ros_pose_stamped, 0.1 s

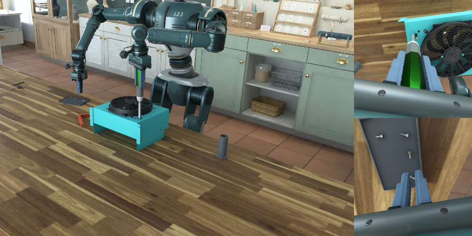R 289 -493 59, 1 0 -100, -93 -38 -1, 10. L 507 158 300, -1 0 -100, -33 -94 0, 27. Base. Camera 1639 1157 770, -75 -53 -38, -59 80 5
right_pose: {position: {x: 0.2888, y: -0.4933, z: 0.0591}, orientation: {x: -0.829, y: 0.559, z: -0.004, w: 0.002}}
right_gripper: {position: 0.0095}
left_pose: {position: {x: 0.5069, y: 0.1578, z: 0.2999}, orientation: {x: -0.985, y: 0.170, z: 0.005, w: 0.002}}
left_gripper: {position: 0.0271}
base: {forward: 0.0000, left: 0.0000, turn_left: 0.000}

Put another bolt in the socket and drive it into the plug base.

right_pose: {position: {x: 0.2877, y: -0.4925, z: 0.0561}, orientation: {x: -0.830, y: 0.558, z: -0.002, w: 0.001}}
right_gripper: {position: 0.0098}
left_pose: {position: {x: 0.5070, y: 0.1579, z: 0.2929}, orientation: {x: -0.984, y: 0.177, z: 0.005, w: -0.001}}
left_gripper: {position: 0.0000}
base: {forward: 0.0000, left: 0.0003, turn_left: 0.000}
